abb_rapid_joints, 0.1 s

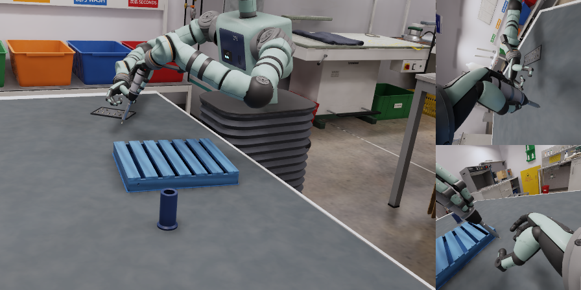R joints 64 39 -60 93 72 -26 76, 550 62 112, -21 85 -48, 97 23 -1, 28, tips 12 11 91, 13 68 91, 5 37 62. L joints 56 58 -29 108 110 -71 -20, 539 137 191, 32 -17 -93, -12 97 -22, 26, tips 13 -18 104, 20 -56 105, 6 -56 105. Torso joints 185. Base. Camera 1025 1567 567, -46 -82 -35, -88 46 9
T_ROB_R: MoveAbsJ [63.7,39.1,-59.5,93.2,72.2,-25.7,76.2], vmax, fine, tool0;
T_ROB_R: g_MoveTo 28.5;
T_ROB_R: Set_thumb [12.4,11.1,90.6];
T_ROB_R: Set_index [13.1,67.8,91.4];
T_ROB_R: Set_middle [5.4,36.5,62.0];
T_ROB_L: MoveAbsJ [56.1,58.4,-28.9,107.5,110.0,-70.6,-19.7], vmax, fine, tool0;
T_ROB_L: g_MoveTo 25.8;
T_ROB_L: Set_thumb [13.1,-17.7,104.4];
T_ROB_L: Set_index [20.3,-56.1,105.2];
T_ROB_L: Set_middle [5.9,-56.0,104.8];
Set_torso [185.2];
Set_base [0.0,0.0,0.0];

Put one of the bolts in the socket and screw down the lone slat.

T_ROB_R: MoveAbsJ [60.9,27.6,-51.2,88.9,53.0,-33.9,93.0], vmax, fine, tool0;
T_ROB_R: g_MoveTo 28.7;
T_ROB_R: Set_thumb [12.2,11.4,91.4];
T_ROB_R: Set_index [12.6,67.9,91.0];
T_ROB_R: Set_middle [5.4,36.5,62.1];
T_ROB_L: MoveAbsJ [59.1,59.8,-30.8,103.4,109.8,-71.9,-12.5], vmax, fine, tool0;
T_ROB_L: g_MoveTo 10.9;
T_ROB_L: Set_thumb [14.5,-42.7,96.5];
T_ROB_L: Set_index [17.5,-42.6,100.3];
T_ROB_L: Set_middle [5.3,-44.1,99.7];
Set_base [0.0,-0.2,0.0];
